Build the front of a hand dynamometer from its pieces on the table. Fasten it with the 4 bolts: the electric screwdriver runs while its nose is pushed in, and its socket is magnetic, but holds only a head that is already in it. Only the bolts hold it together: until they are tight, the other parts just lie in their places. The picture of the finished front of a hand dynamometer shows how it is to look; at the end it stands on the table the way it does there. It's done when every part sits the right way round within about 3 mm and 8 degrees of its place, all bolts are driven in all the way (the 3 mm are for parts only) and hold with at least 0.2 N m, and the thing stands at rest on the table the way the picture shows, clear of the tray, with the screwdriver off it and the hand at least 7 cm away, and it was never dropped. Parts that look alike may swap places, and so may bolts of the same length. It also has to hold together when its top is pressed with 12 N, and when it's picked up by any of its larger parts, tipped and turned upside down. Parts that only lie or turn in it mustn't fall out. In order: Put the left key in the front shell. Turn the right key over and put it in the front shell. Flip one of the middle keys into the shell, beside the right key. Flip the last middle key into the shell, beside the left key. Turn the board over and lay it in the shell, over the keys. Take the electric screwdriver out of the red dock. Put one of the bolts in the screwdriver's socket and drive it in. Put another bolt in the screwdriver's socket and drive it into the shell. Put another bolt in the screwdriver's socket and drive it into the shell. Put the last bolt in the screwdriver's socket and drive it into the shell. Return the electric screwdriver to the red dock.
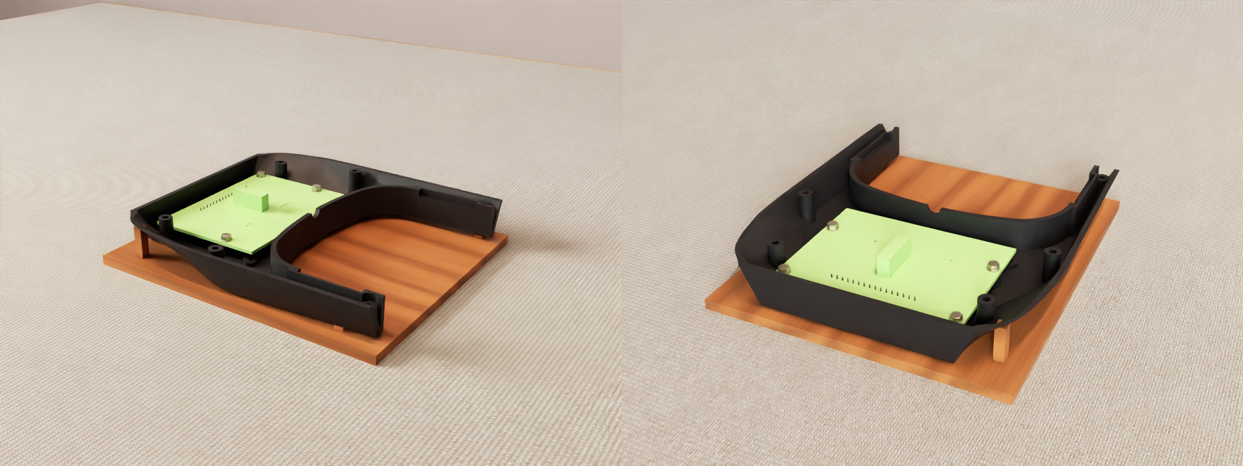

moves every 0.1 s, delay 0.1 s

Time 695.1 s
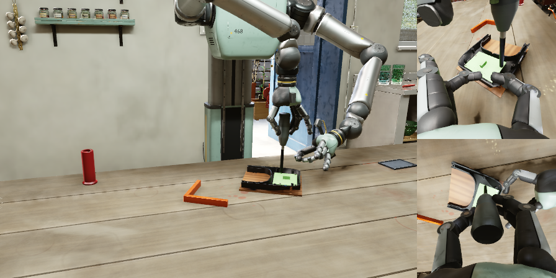C515 R560573532502600502598497521027t500477644i523518646m500522646r477578645e495463525 L574599532417538459465521591013t500516629i523405636m500485631r477397629e660516611

hold
R498503501
R498503501500501500500
hold
hold
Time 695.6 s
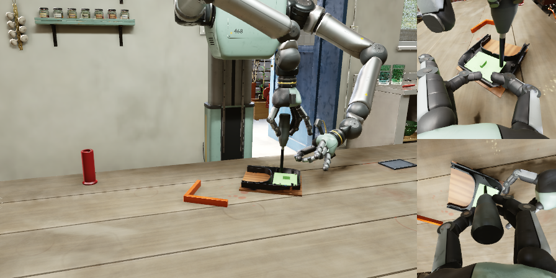C515 R560574532502600502598497520027t500477644i523518646m500522646r477578645e495464525 L574599532417538459465521591013t500516629i523405636m500485631r477397629e660516611

R498503501
hold
R498503501
hold
R498503501
